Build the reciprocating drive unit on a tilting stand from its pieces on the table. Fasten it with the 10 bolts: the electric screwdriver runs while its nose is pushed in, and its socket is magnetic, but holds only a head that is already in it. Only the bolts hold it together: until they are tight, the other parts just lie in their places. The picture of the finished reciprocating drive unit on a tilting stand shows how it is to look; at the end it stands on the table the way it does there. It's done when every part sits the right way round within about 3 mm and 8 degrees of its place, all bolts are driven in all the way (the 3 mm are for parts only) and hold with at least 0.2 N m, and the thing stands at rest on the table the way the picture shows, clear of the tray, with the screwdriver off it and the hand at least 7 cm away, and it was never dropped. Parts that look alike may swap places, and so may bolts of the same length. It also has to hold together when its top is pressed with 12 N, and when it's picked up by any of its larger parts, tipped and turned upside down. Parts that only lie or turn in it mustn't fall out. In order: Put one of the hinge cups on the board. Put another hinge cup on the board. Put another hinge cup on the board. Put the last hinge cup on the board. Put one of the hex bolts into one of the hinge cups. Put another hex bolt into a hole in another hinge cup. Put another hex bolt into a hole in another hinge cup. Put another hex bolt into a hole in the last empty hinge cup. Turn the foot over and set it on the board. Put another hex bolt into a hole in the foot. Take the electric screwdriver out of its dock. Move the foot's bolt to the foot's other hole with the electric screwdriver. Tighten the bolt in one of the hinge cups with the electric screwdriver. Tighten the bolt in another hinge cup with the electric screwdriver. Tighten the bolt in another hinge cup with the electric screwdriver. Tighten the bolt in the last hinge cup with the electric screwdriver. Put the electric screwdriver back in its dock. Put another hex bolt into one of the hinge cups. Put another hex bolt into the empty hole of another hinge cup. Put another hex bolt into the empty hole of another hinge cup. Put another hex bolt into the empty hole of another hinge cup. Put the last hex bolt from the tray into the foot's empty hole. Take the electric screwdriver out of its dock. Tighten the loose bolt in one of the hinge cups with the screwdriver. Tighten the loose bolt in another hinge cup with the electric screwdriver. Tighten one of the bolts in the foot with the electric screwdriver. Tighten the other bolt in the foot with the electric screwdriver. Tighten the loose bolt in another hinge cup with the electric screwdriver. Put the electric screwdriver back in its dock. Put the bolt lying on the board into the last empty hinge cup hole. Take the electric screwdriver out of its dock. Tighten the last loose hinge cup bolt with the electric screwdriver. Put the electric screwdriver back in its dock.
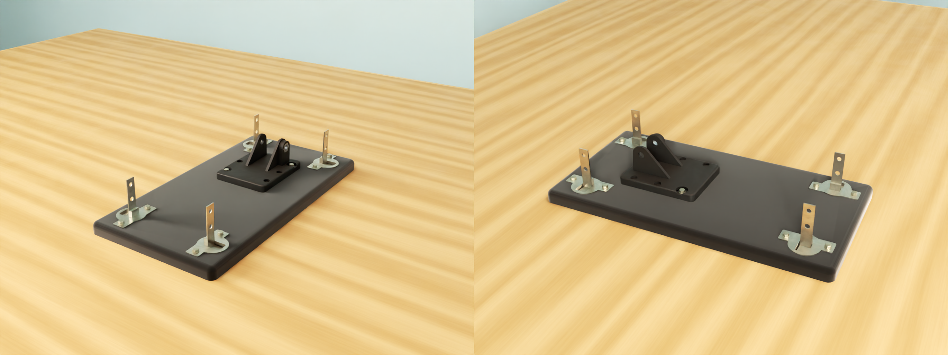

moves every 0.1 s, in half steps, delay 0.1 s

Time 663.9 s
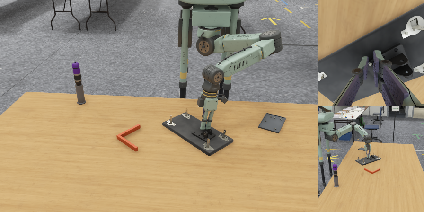C531 R553689527492600495519496402010e632609580

R500468500
R498450500
R498436501e494464509
R498434500
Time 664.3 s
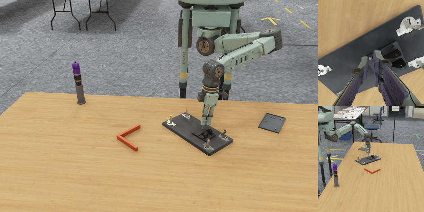C531 R553678527492600495519496402010e632605581

R500442500e499484506
R502464500e504510501
Re505520497
hold
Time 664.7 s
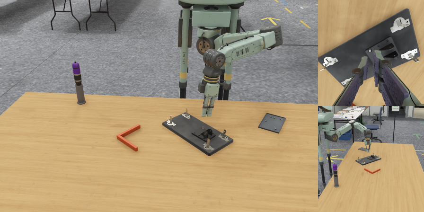C531 R554671527492600495519496402010e633605582

hold
R500500500
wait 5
B501497500
B502490500
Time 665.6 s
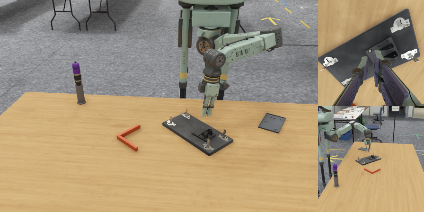C531 R553671527492600495519496402010e632605582

B503481500
R498500500 B505472500
B506466500
B507463500
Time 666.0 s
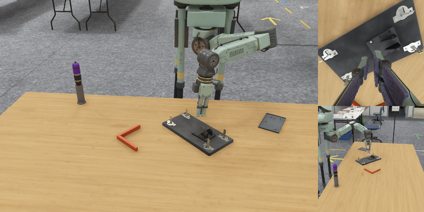C531 R541671526492600495519496402010e622605581

B507464500
B506469500
B504476500
B502485500
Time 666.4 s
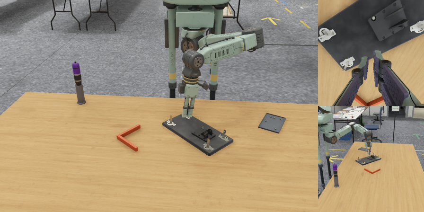C531 R529671526493600495519496402010e609605580

hold
hold
hold
hold
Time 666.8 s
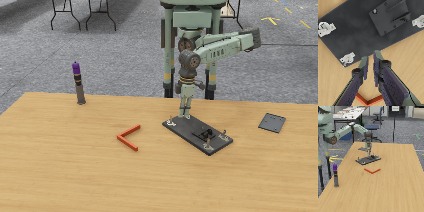C531 R528671526492600495519496402010e607605580

hold
hold
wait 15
R498500501500500500540
R485492509500500500540
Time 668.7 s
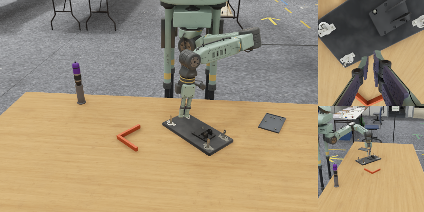C531 R528671526492600495519496402010e607605580

R470484520500500500540
R445472532500500498540
R422462541502498499500e461496466
R410458548
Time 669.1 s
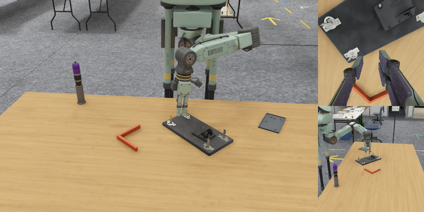C531 R520667530493600495519496402040e602603577

R410458548502498499500
R413460551e445500458
R417462554
R417462554502498500500
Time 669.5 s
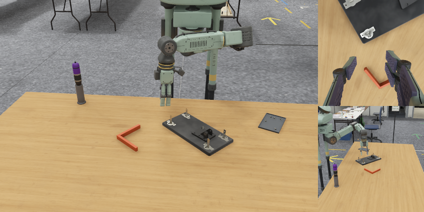C531 R502658541494600496520497402058e591602569

R412458557502498499500e425498461
R409456552500498498500
R404458548502498499500
R408460545
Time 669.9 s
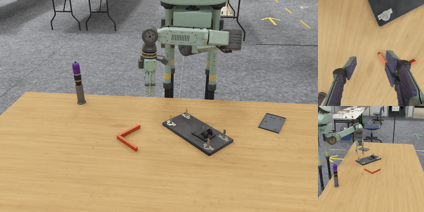C531 R484650552495600496522497402058e574599562

R411460552502498500500e408486479
R410460554e402498478
R411464550500498498500
R412462546
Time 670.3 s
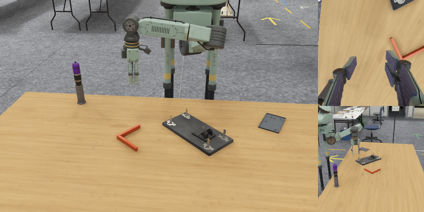C531 R466642562496600497523498403058e554597558

R415460545502498499500
R414458547e407472516
R411460550
R409462554500498500500e395496517
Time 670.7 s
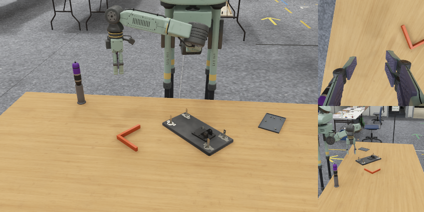C531 R448634572498600499524499403058e535591561

R408466556
R409480554500498500500
R404488557500498500500
R404498557
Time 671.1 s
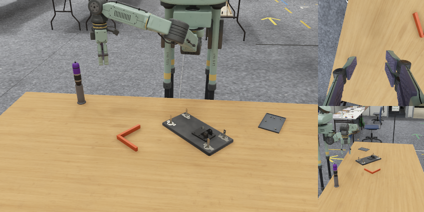C531 R427627585499600499525499403058e513591567

R402504554500498500500
R403506550500498500500e405506559
R404504548502498500500
R410500546
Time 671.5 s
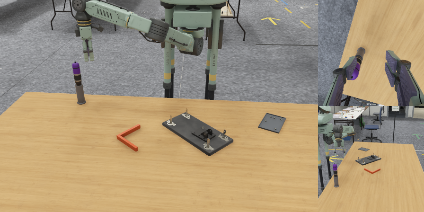C531 R410628595500600500527500404058e492593580

R420500542500498500500
R443500529
R469500515
R491500502
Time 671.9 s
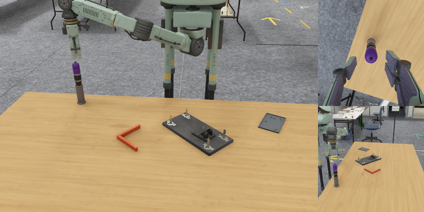C531 R396628603501600500528500404058e480595592

R498502500
hold
hold
hold
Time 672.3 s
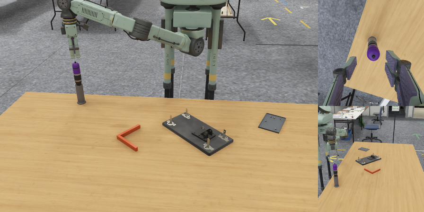C531 R395628603500600500528500404058e480595591

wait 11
R499506496e504496499
R498514493500500502500
R499530489
R500546490500500502500
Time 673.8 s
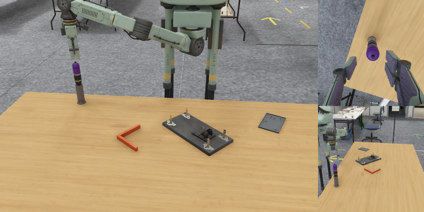C531 R395630602499600500527500404058e481596590

R500566490
R499576494
R499576496e508530475
R497570497
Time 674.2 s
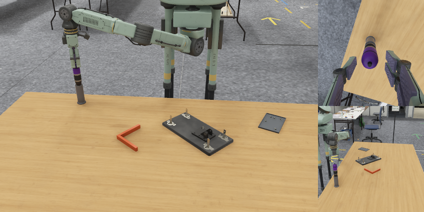C531 R395643600499600500527500404058e483602584

R498560500
R498552501
R500534502
R501520502
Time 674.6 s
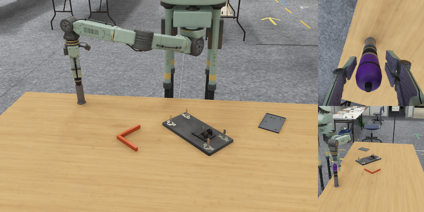C531 R395656600499600500527500404058e483607582

hold
hold
hold
hold
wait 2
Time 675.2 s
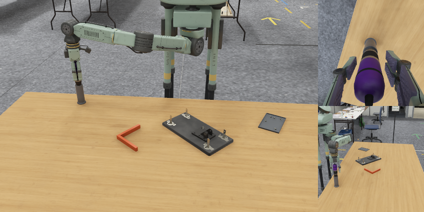C531 R395657600499600500527500404058e483608581

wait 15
R500502500
hold
R500506500502500499500
R498508501
R498508501
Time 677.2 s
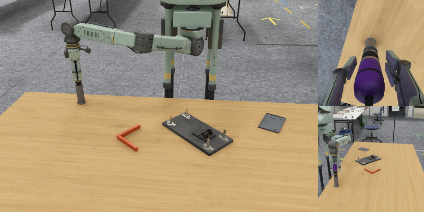C531 R395658601499600501528501404058e483608581

R498506501
hold
hold
R500500500500500498462
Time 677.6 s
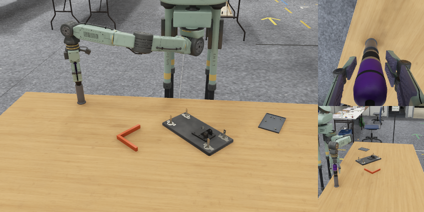C531 R394659601500600501527501404058e482609581

hold
hold
hold
hold
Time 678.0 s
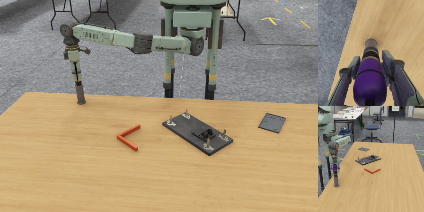C531 R394659601500600501527501404036e482609582

hold
hold
hold
hold
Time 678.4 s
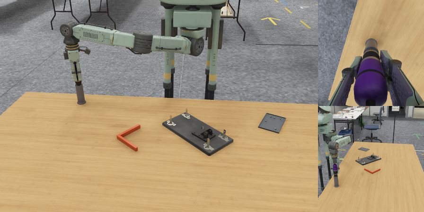C531 R394659601500600501527501404035e482609582

hold
hold
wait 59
R500498500e502490500
R500494500
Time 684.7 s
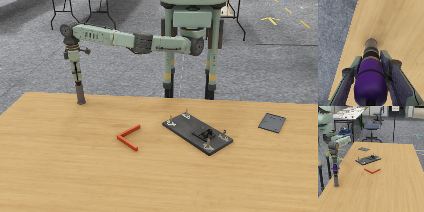C531 R394658601500600501527501404035e482608582

R500484500
R500468500
R500448502
R501434502
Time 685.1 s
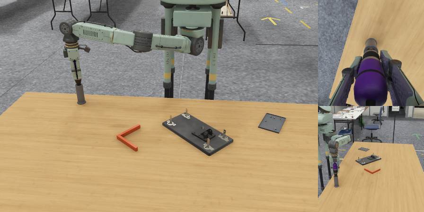C531 R394653601500600501527501404035e482606583

R501424502
R501418502e498462526
R502420500
R507420498498502501500
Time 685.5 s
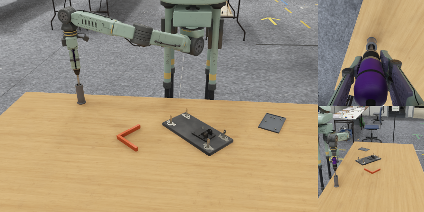C531 R395636601500600501527501404035e481599588

R521436489
R546458478e542472471
R570482468
R588498460
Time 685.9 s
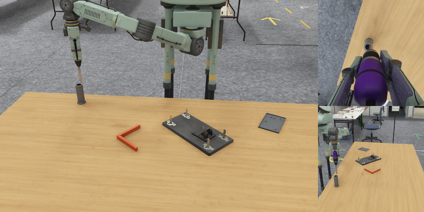C531 R403629597499600500527500404035e488594583

R599504456e596494429
R602508453
R601506451e600496446
R600508453
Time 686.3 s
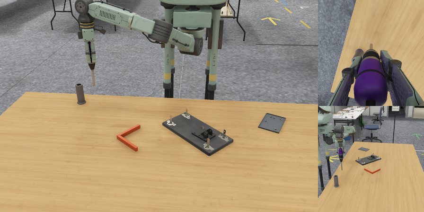C531 R425630586499600500527500404035e508593569

R605508452
R606504454e606504464
R605502452
R600500453
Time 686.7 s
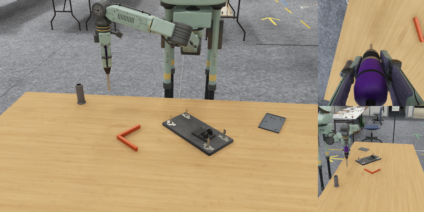C531 R446631577499600500527500404035e530594561

R601504451e601512482
R597508456
R600512455
R602512453e601524498
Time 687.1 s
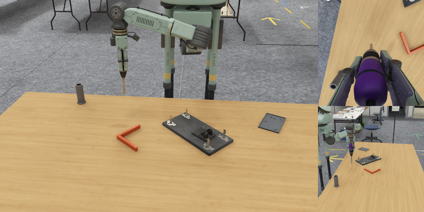C531 R464633568499600500527500404035e550598558

R601510451
R603506451e598522512
R603506449e600512522
R601508449e599494535
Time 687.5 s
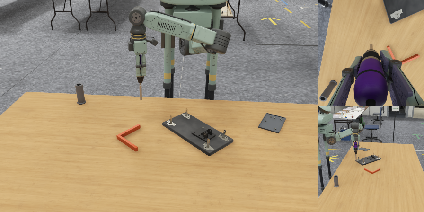C531 R487635557499600500527500404035e571602560

R601510449
R601510451e587504540
R600512455e583494549
R599510456e576496550
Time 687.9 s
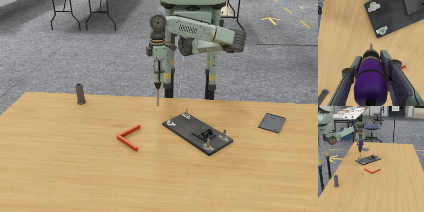C531 R507638547499600500527501404035e590602568

R599508458
R599508456e564512542
R595506456e555490551
R596504452
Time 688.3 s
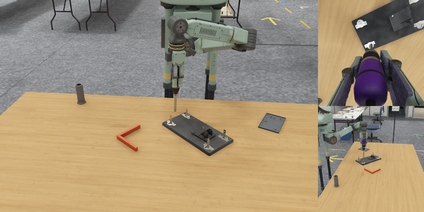C531 R528640537499600500527501404035e603603577

R596502452e540510537
R598504454e537502540
R592508461e532484545
R574518469
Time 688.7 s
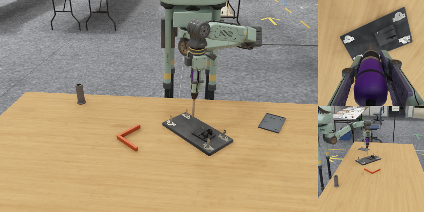C531 R547642528499600501527501404035e611603586

R547528477
R521534489e511516507
R505530497
R500520502
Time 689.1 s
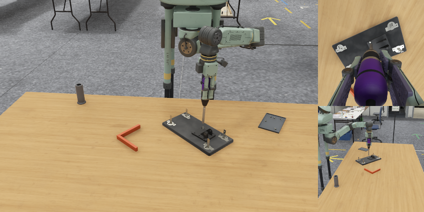C531 R551649526500600500527500404035e614606588

R498510501
hold
hold
hold
hold
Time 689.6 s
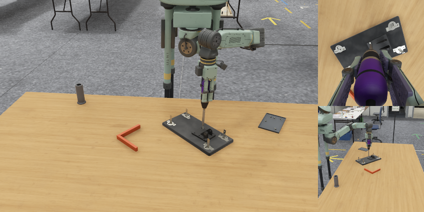C531 R551650526500600500527500404035e614607588

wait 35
R503500505
R504504509
R504506509
R503504505
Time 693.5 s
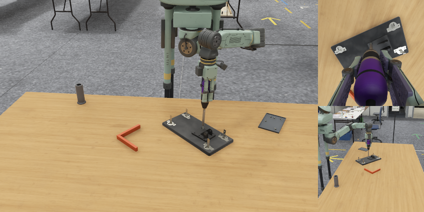C531 R551651527500600500527500404035e615608589

R501504502
R500504502
R500504500
R500502500
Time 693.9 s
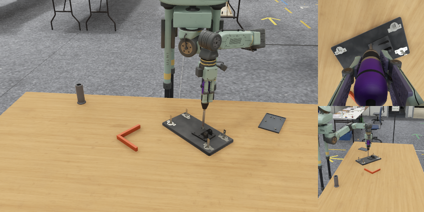C531 R551652527500600500527500404035e616608589

hold
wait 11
R500498500
R500500500
R500502500
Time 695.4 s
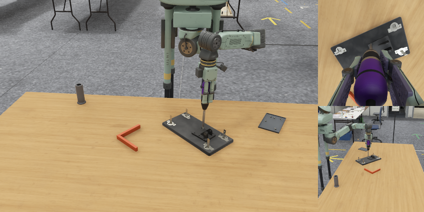C531 R551652527500600500527500404035e616609589

R500502500
R500502500
R500504500
R500508500
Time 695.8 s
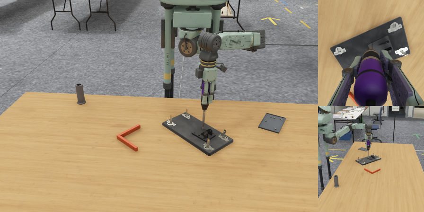C531 R551653527500600500527500404035e616609589

R500510498
R500510498e502498500
hold
hold
